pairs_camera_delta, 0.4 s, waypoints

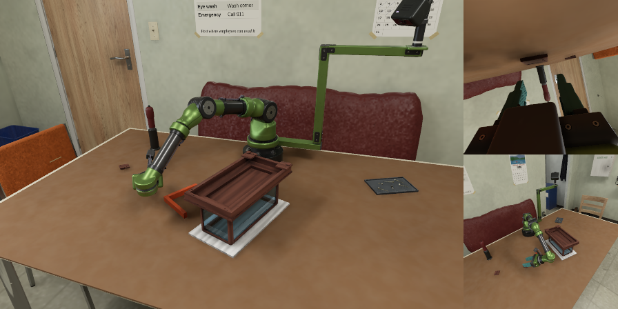R -297 84 1173, -21 -2 98, -98 7 -21, 54. Camera 625, -3 -90 -43

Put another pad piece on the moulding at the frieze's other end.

position x=+0 y=+25 z=+13 rotation rx=-0.4 ry=-0.2 rz=+0.5
